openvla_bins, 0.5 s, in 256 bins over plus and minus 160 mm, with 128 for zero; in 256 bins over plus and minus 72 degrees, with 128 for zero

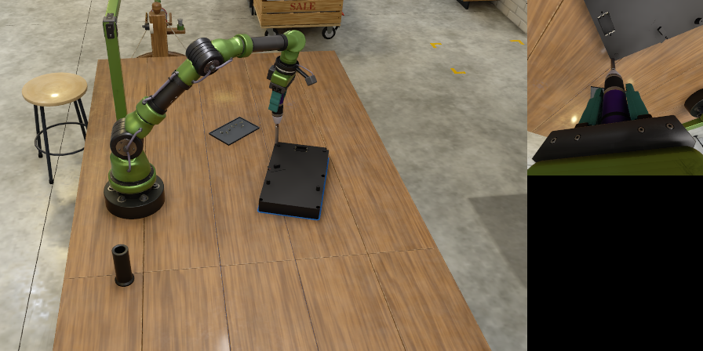R 39 -221 1862, -20 73 65, -37 56 -74, 38. Camera 1902, 3 -79 -61

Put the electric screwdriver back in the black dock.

127 127 127 128 128 128 1
